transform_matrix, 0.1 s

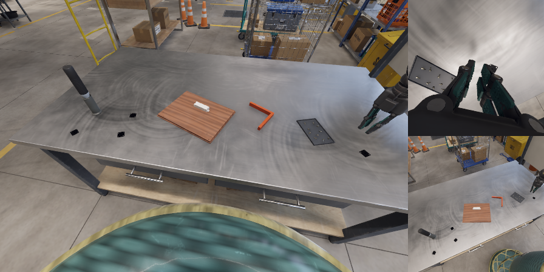R 675 -528 100, -4 -1 -100, -80 -60 3, 16. Camera 126 13 564, 63 12 -77, 19 -98 0
matrix: 0.595 -0.803 -0.035 0.675 -0.803 -0.595 -0.010 -0.528 -0.013 0.034 -0.999 0.100; gripper: 0.016

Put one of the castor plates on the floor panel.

matrix: 0.558 -0.830 -0.018 0.654 -0.830 -0.558 -0.005 -0.560 -0.006 0.018 -1.000 0.102
